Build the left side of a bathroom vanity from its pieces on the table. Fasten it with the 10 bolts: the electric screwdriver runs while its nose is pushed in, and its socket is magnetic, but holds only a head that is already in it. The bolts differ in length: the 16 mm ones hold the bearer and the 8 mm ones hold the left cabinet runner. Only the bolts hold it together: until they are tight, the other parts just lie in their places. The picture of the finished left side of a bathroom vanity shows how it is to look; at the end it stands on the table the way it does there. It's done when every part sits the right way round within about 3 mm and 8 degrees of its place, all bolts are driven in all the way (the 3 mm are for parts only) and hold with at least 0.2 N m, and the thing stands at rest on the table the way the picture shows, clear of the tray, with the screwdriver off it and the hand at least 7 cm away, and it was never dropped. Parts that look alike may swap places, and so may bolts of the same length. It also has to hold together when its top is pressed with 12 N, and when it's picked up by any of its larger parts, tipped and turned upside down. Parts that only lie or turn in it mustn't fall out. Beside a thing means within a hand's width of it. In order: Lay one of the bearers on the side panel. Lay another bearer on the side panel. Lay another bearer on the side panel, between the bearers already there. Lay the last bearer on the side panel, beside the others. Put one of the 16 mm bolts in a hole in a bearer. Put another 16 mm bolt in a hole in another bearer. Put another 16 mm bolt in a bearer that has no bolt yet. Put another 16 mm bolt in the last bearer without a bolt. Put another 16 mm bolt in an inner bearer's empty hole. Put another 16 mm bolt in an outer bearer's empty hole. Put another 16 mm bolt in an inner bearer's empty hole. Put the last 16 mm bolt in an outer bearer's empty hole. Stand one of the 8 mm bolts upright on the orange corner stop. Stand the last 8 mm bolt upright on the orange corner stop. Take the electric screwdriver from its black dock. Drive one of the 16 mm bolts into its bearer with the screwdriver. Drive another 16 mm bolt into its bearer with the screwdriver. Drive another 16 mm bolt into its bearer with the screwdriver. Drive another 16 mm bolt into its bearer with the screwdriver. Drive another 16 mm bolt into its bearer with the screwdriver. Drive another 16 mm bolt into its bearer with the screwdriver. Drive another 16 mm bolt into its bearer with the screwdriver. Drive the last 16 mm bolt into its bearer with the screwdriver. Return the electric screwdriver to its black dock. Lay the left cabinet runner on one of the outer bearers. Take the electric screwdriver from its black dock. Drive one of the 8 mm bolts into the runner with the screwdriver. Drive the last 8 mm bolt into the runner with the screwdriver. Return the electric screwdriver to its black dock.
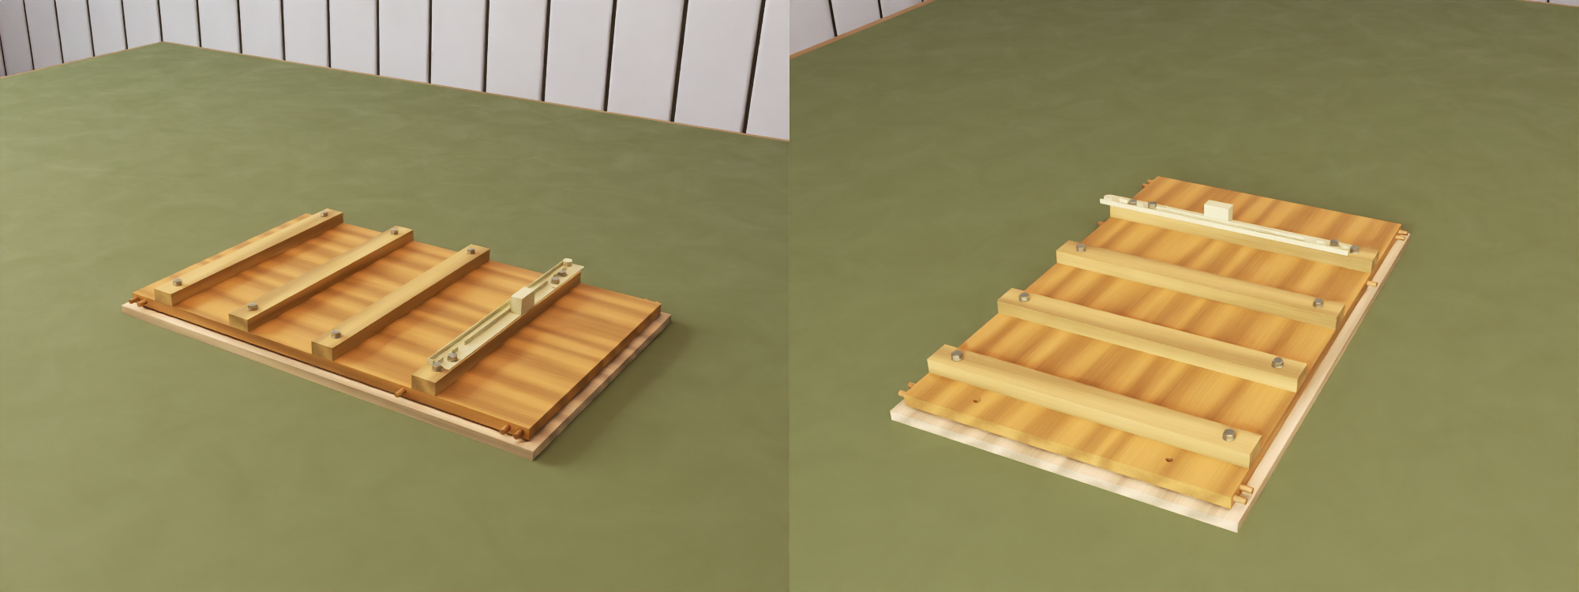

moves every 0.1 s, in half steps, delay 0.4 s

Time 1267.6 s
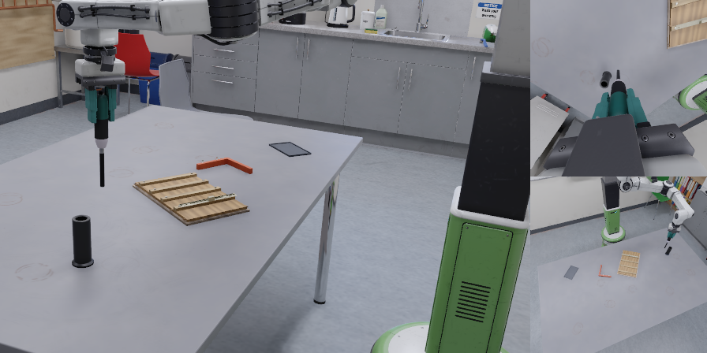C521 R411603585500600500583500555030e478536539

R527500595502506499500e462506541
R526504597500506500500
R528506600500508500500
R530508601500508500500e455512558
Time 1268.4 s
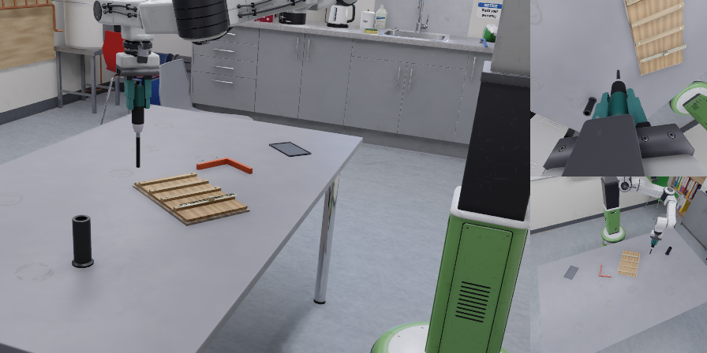C521 R424606628501600500589500546030e462540557

R533512602503508500500
R531514600502506499500e470512584
R526514597500506500500
R523514597500506500500
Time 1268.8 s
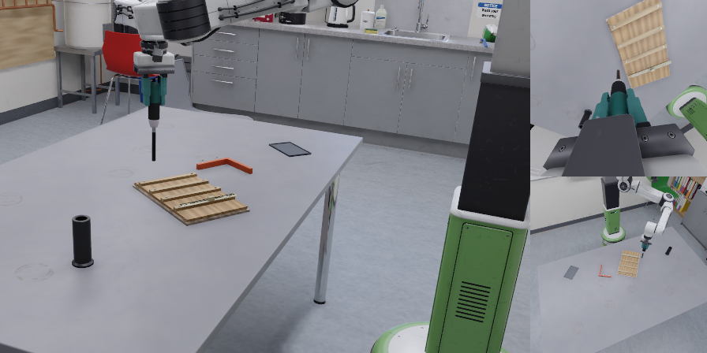C521 R430609650500600499591500542030e452543573

R525518595500506500500
R527516595501506502500e489508591
R530514596501508502500
R532514597500508500500
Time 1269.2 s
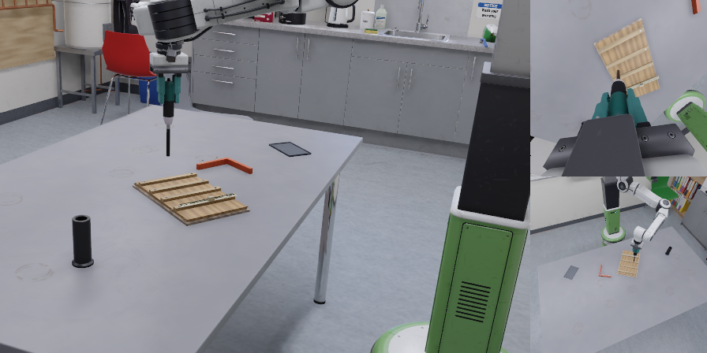C521 R436612671501600500593500537030e447546592

R532516597500506500500
R530516598501506502500e507506597
R529518597503506500500
R529522597500506500500
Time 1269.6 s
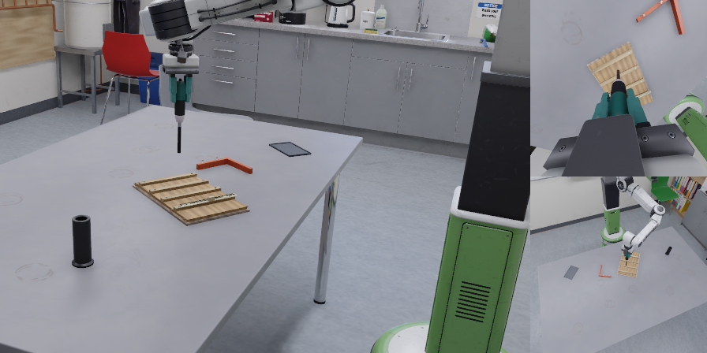C521 R442616691500600500594500533030e446549612

R527524595500506500500e528504600
R525528584501506502500
R519530568501506502500
R515530545
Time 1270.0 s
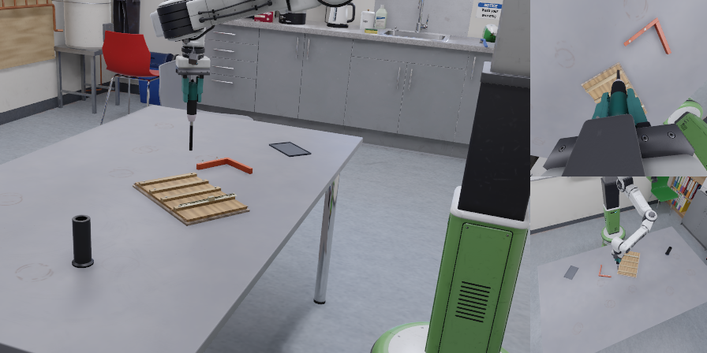C521 R448620712501600500596499529030e449551634

R510526526
R504518510
R501510502
hold
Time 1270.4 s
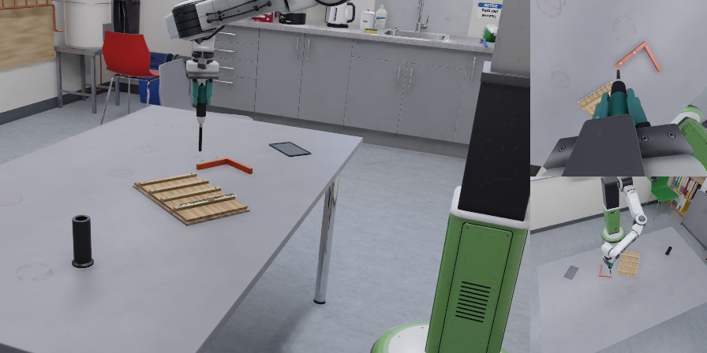C521 R454627729500600499597500524030e456553649

hold
R500498500
hold
hold
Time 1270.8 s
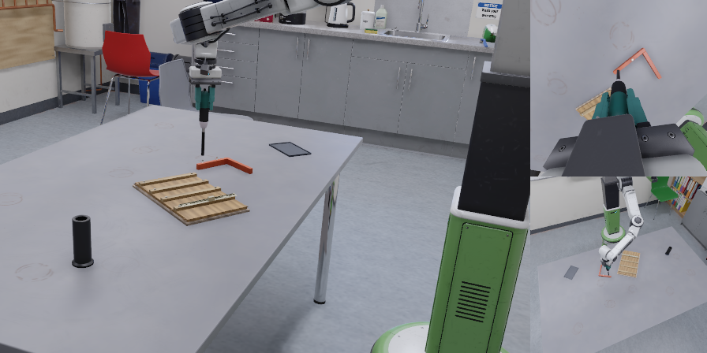C521 R455631731500600500597500524030e457554651

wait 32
R502500499
R503504497
R503508497
R502508496
R502506496
hold
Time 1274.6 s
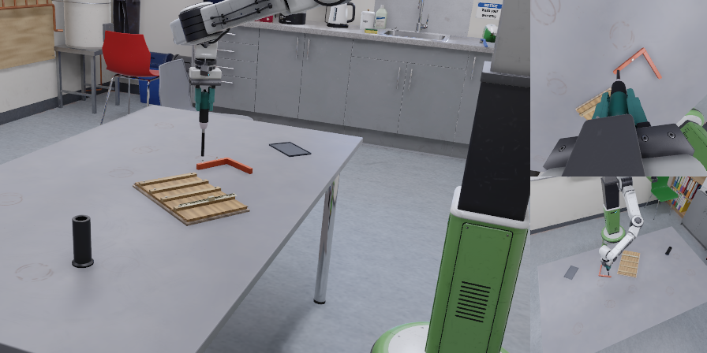C521 R455632731500600500597500524030e457555651

hold
hold
hold
hold
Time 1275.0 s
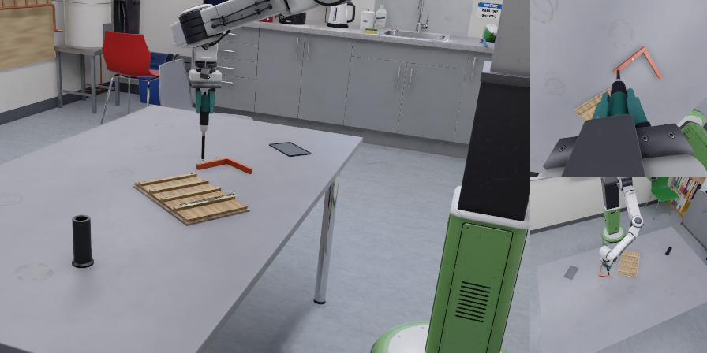C521 R455633730500600500597500524030e457556650

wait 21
R500500500
R500504500
R500504500
hold
R500498500
hold
hold
hold
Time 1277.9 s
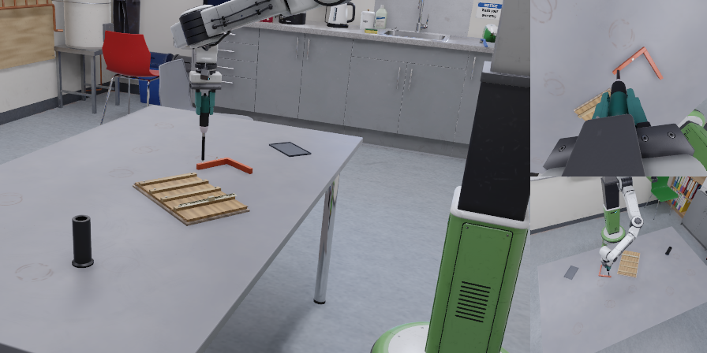C521 R455634730500600500597500524030e458556650

hold
hold
hold
hold
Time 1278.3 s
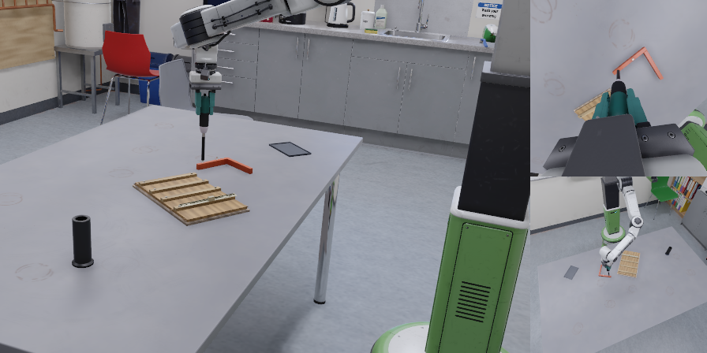C521 R455634731500600500597500524030e458556650

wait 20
R500500500
hold
hold
hold
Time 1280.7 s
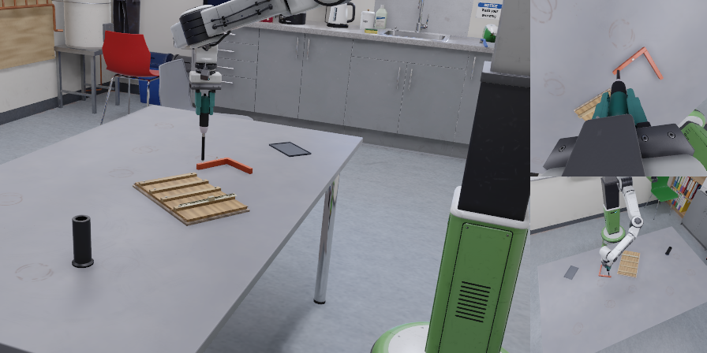C521 R455634731500600500597500524030e458556650

hold
hold
hold
hold
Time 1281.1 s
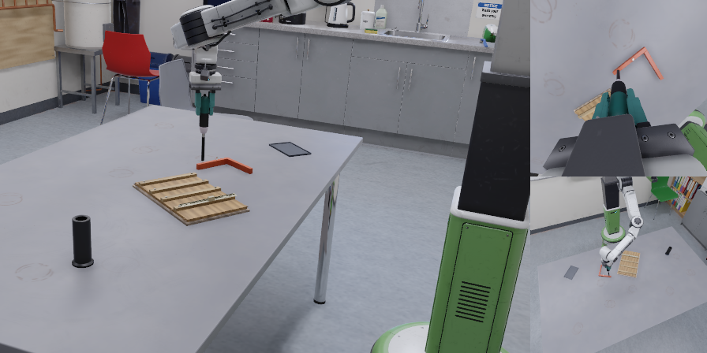C521 R455635731500600500597500524030e458556650

hold
hold
hold
hold
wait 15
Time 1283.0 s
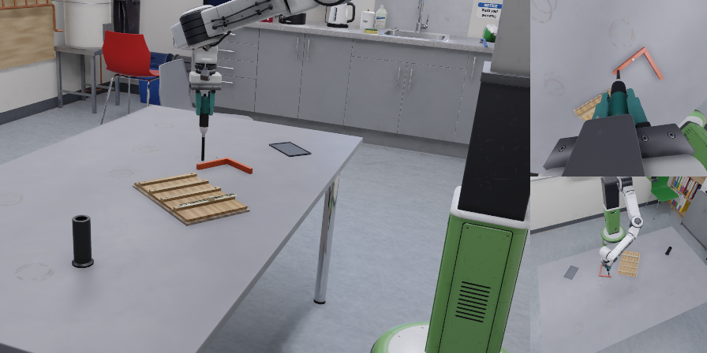C521 R455635731500600500597500524030e458556650

hold
hold
hold
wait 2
R502492499
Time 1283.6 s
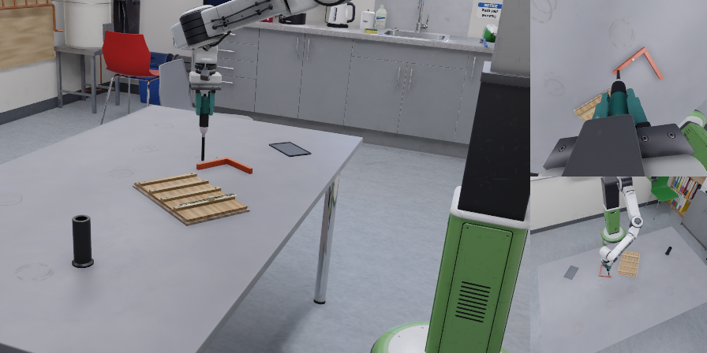C521 R455635731500600500597500524030e458556650

R500486500
R499474498
R500460494
R501458467500496500500
R500466433500492500500
R498476412499490498500e467498410
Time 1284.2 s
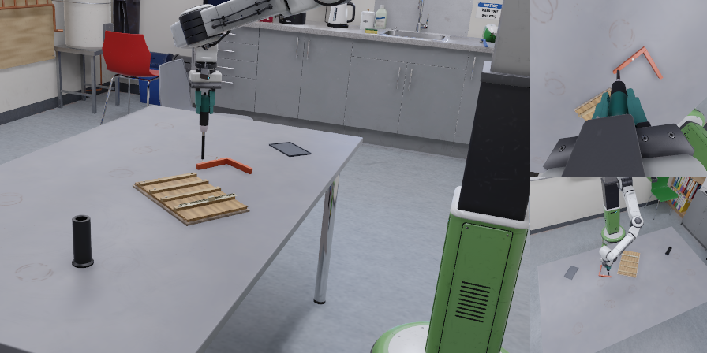C521 R455632730500600500597500524030e457555650

R497484405499488498500
R497490402499486498500
R498492401499486498500e486502401
R497492399500488500500
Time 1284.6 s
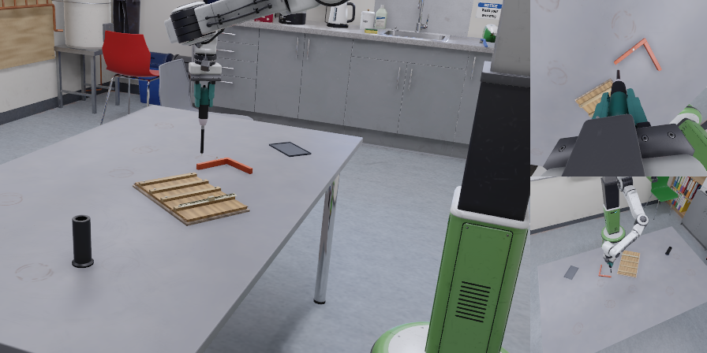C521 R455625718500600500596500529030e451554637

R497492396500488500500
R499496395499486498500e503500397
R496502398499486498500
R493508397499488498500
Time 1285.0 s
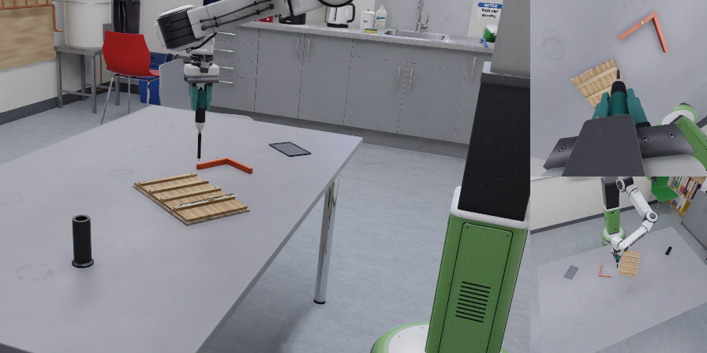C521 R454623698500600500593500538030e448555616

R490510394499488498500e523500398
R493508395499488498500
R497508396500486500500
R501510404500486500500
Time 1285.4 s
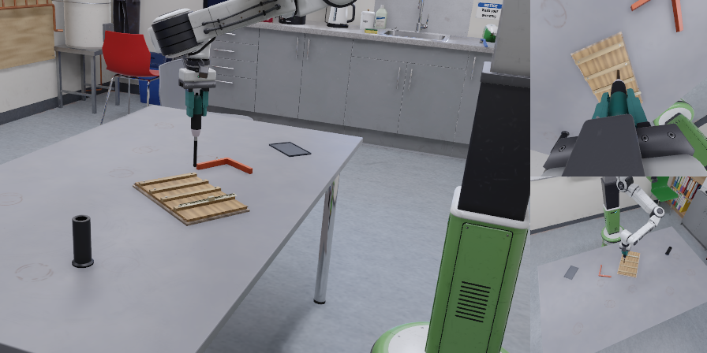C521 R453624676501600500588500547030e450556594

R500510412497488500500e538492422
R499514419497490500500
R498520425500490500500
R498522443500492500500
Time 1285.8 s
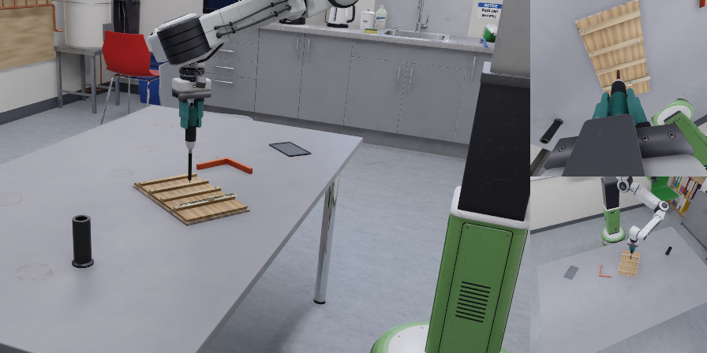C521 R452626654501600500583499555030e458556572

R500520466
R500514484
R499508493
R499502498500498500500
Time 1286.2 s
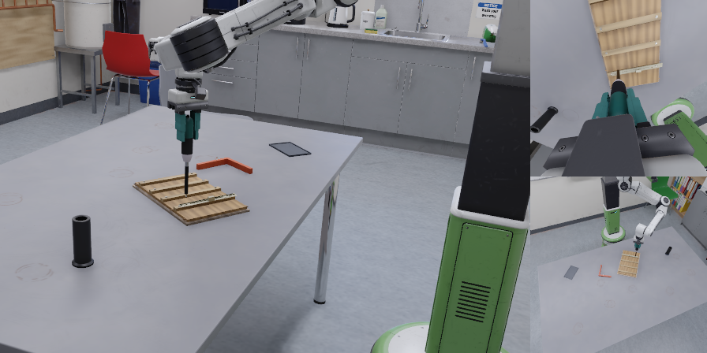C521 R451631638501600500579500561030e466555559

hold
R500498500500500500500
hold
hold
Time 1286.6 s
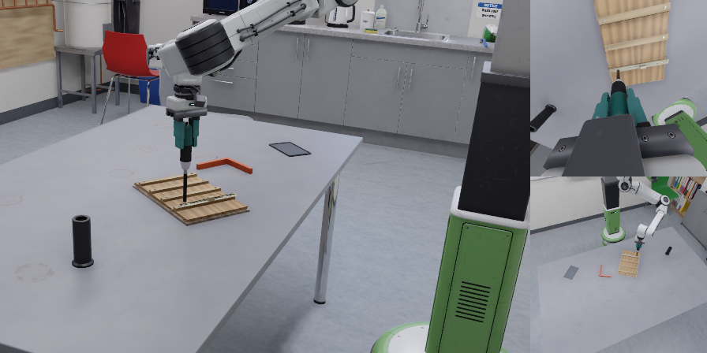C521 R451633636501600499579500562030e467556558

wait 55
R502498499
hold
R500498497
hold
R500500497
hold
R500500500
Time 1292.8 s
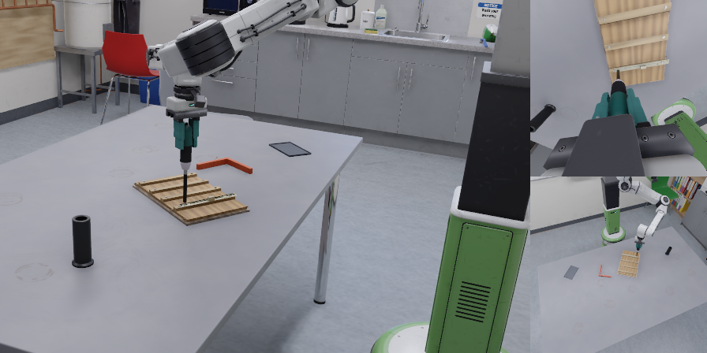C521 R451633636501600499579500562030e468556557

R498500501
R498502501
R500502500
Re497496500
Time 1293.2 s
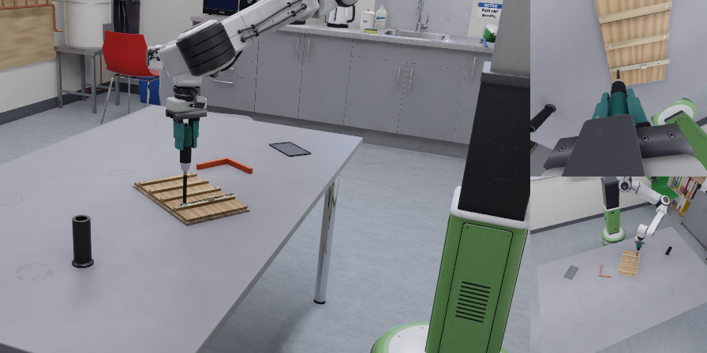C521 R451634635501600499579500562030e468556557

R503500500
hold
R500500500
hold
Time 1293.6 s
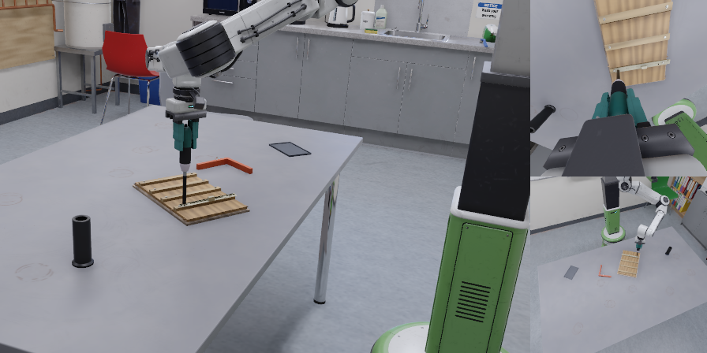C521 R451634635501600499579500562030e468556557

R500500500
hold
R500498500
hold
hold
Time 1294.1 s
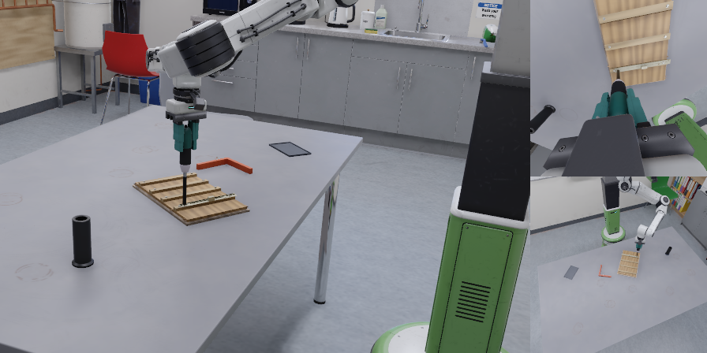C521 R451635635501600499579500562030e468556557

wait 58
R500496500
R500494500
hold
R501498502
hold
hold
hold
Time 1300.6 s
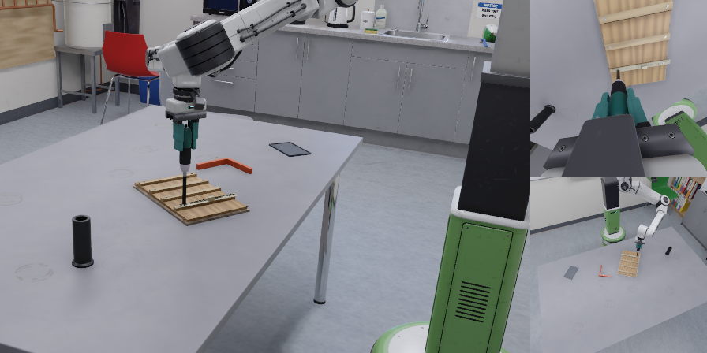C521 R451634635501600499579500562030e468556557

R500500500
hold
hold
R500498503
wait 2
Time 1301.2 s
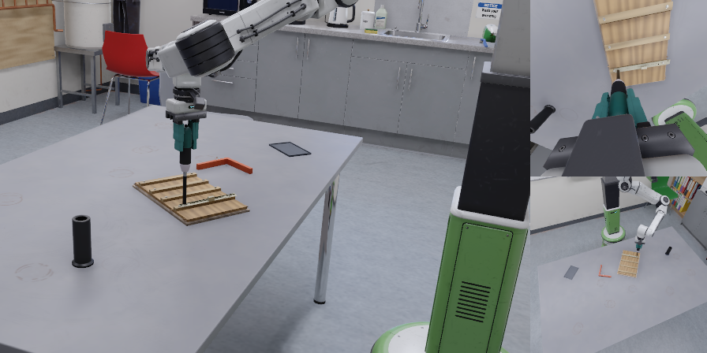C521 R451635636501600499579500562030e468556558

hold
hold
hold
hold
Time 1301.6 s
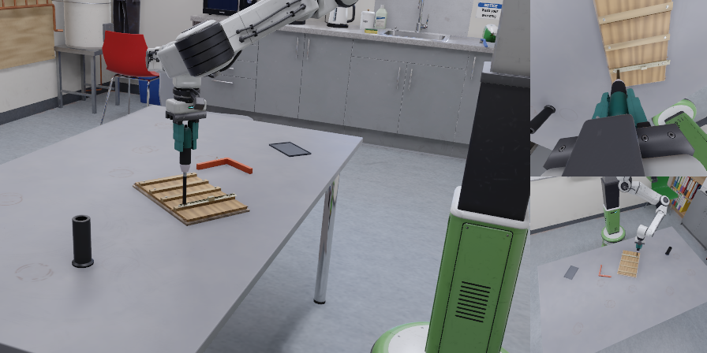C521 R451635636501600499579500562030e467557558

hold
hold
hold
hold
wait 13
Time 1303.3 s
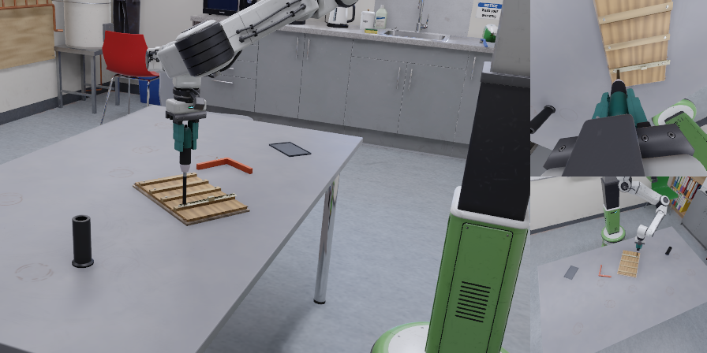C521 R451635636501600499579500562030e467557558

hold
hold
hold
hold
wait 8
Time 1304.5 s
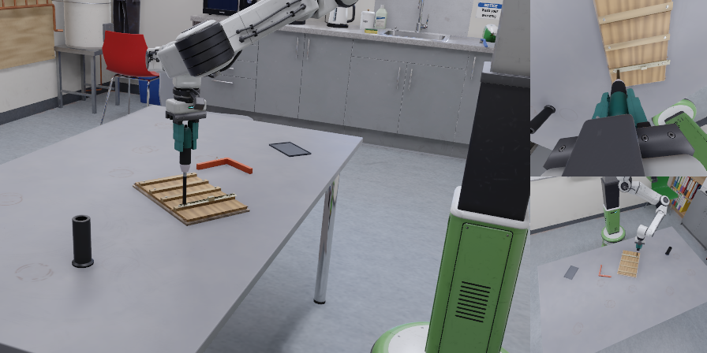C521 R451635636501600499579500562030e467557558

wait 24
R503496500
R503494500
hold
hold
R499498498
hold
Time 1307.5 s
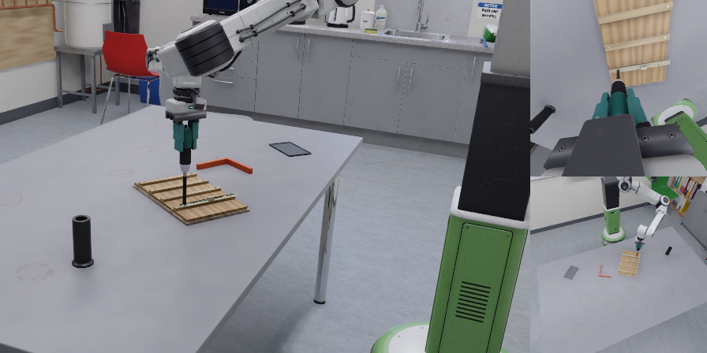C521 R451635636501600499579500562030e467556558

R499498498
R500500497
R502500499
hold
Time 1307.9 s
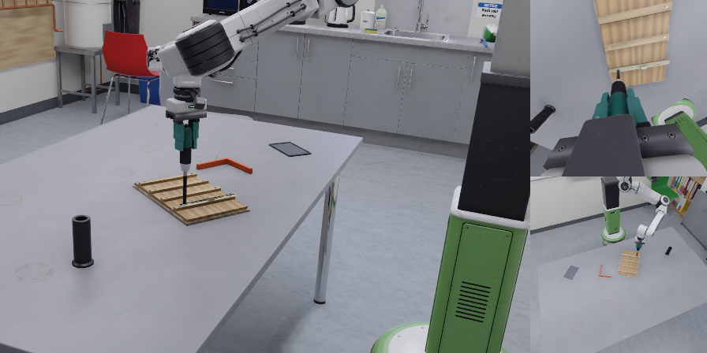C521 R451634636501600499579500562030e467556558

R501500502
hold
hold
hold
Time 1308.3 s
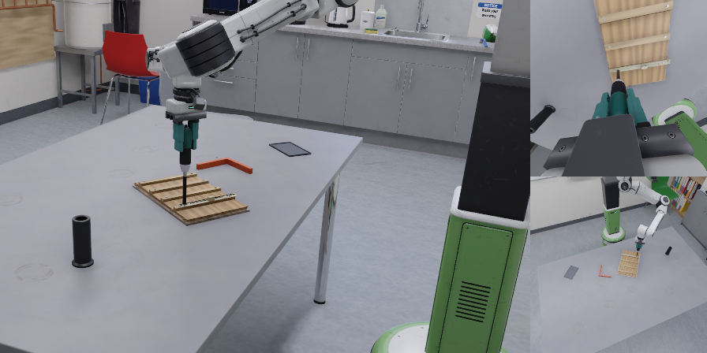C521 R451635635501600499579500562030e468556557

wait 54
R500500500
R500504500
R500506500
R502508499
R502508499
R502508499
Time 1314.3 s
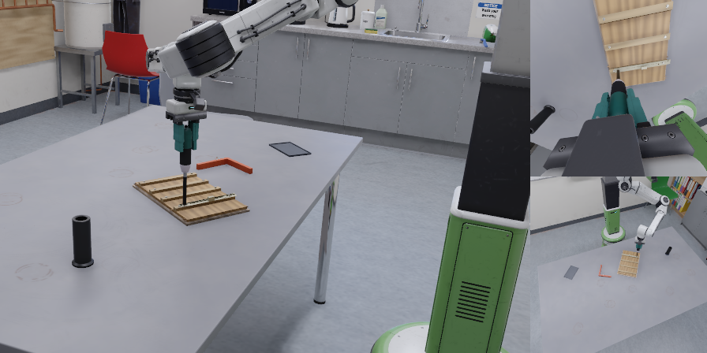C521 R451635636501600499579500562030e468557558

R500508500
hold
hold
hold
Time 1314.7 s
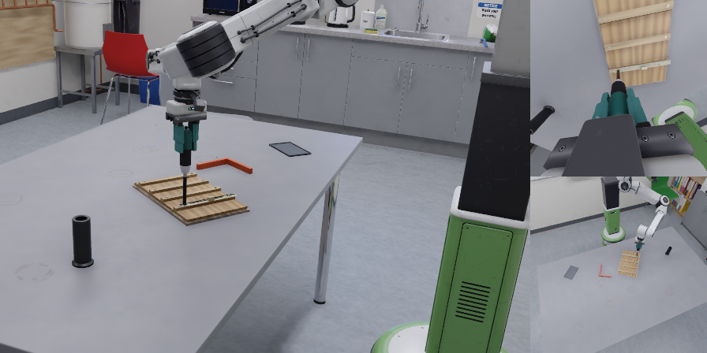C521 R451636636501600499579500562030e468557557

hold
R500506500
hold
hold
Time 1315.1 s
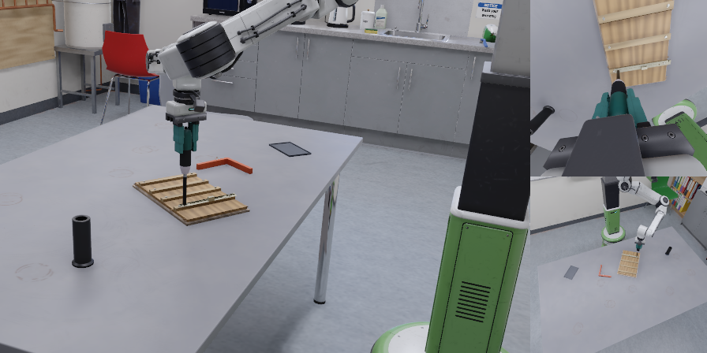C521 R451636636501600499579500562030e468557558

hold
R500506497
hold
hold
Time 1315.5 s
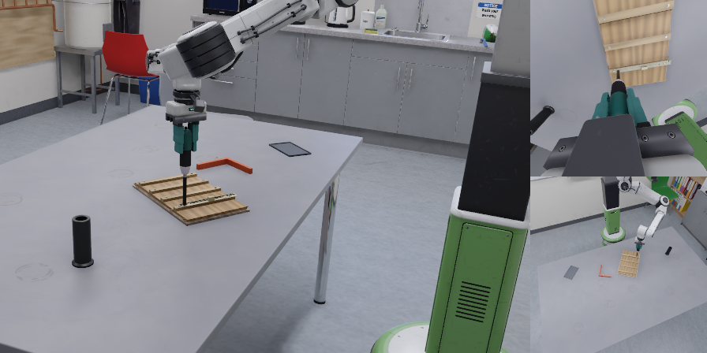C521 R451636636501600499579500562030e468557558

R500508500
hold
hold
hold
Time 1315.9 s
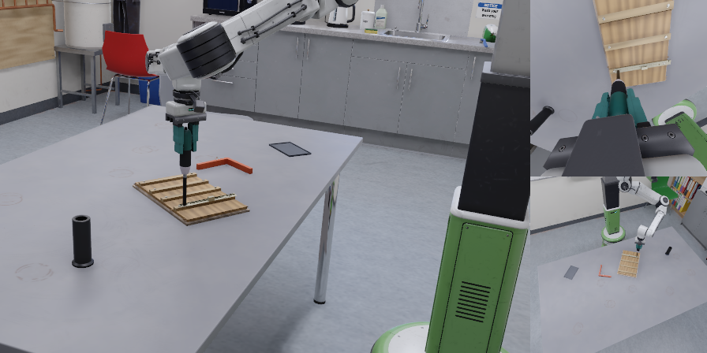C521 R451636635501600500579499562030e468557557

hold
R502506499
hold
hold
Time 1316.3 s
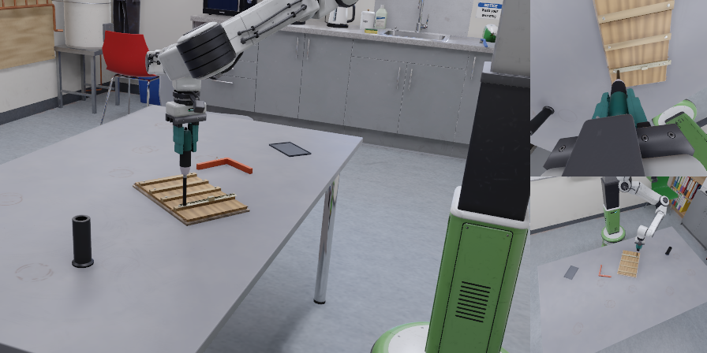C521 R451636635501600499579500562030e468557558

hold
hold
hold
hold
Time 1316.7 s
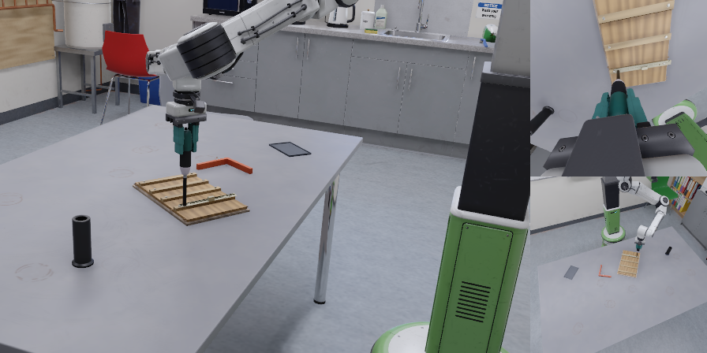C521 R451636635501600500579500562030e468558557

hold
hold
hold
hold
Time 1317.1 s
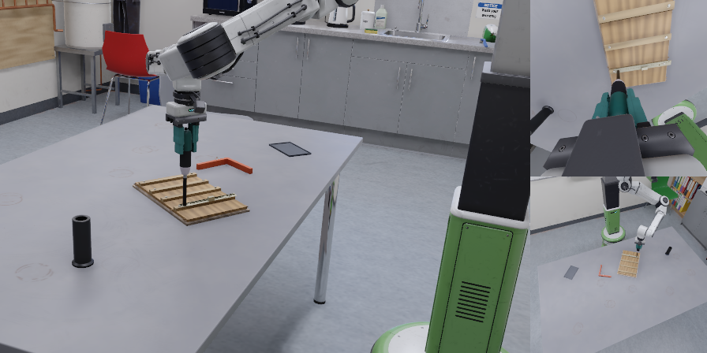C521 R451637635501600500578500562030e468558557

R502500499
R503496500
R503494500
hold
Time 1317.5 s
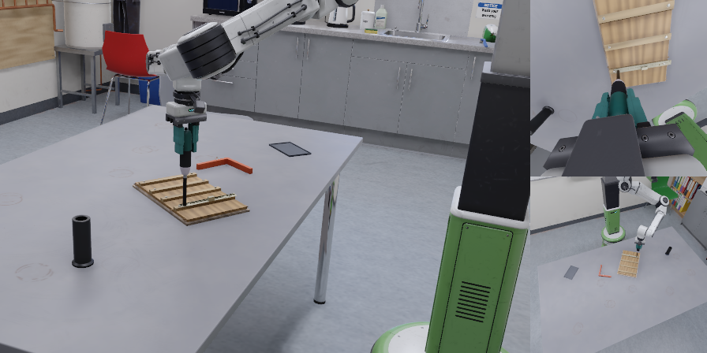C521 R451637635501600500579500562030e468558557

hold
hold
hold
hold
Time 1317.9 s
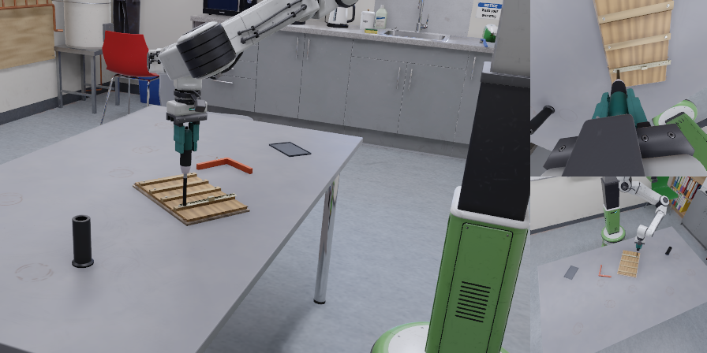C521 R451636635500600499579500562030e468557557

hold
hold
hold
hold
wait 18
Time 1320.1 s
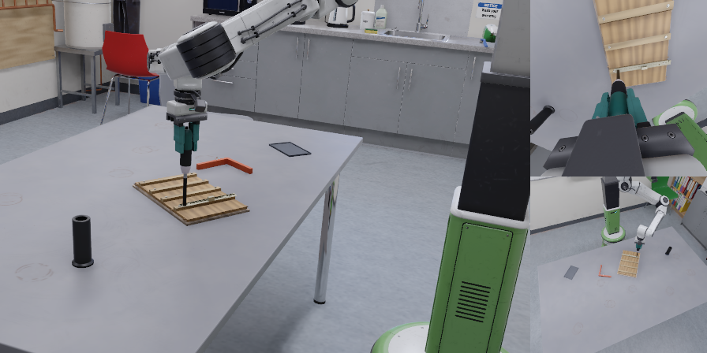C521 R451636636500600499579500562030e468557557

hold
hold
hold
hold
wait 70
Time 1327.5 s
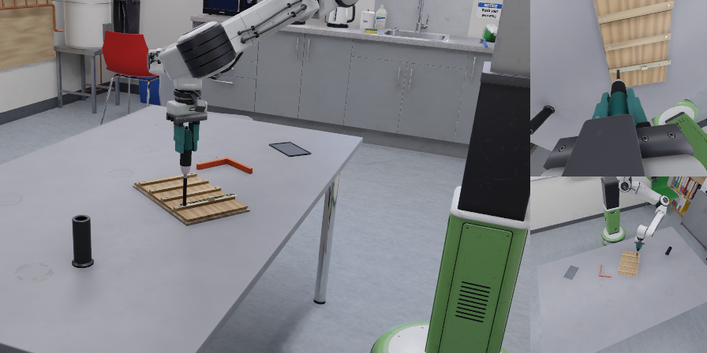C521 R451636635500600499579500562030e468557557

hold
hold
hold
hold
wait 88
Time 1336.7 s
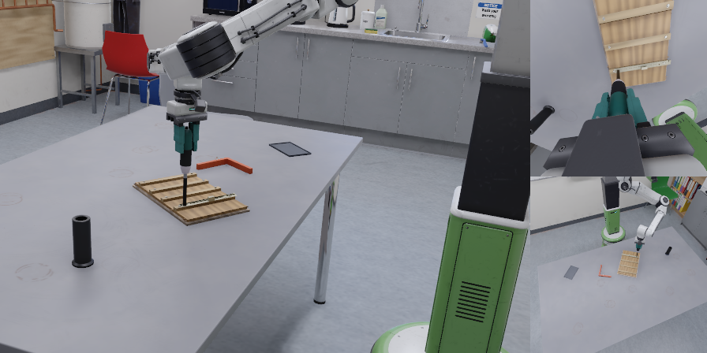C521 R451636635500600499579500562030e468557557

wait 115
R500496497503500500500
R506496489507500505500
R513498481512500508500
R516498478515500511500
R514498477515500511500
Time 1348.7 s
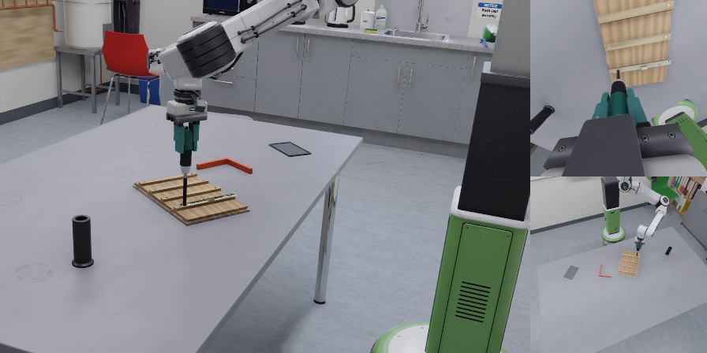C521 R451636635500600500579500562030e469557557

R513498478512500511500
R514498480512500511500
R515500481513500512500
R518504481516500512500
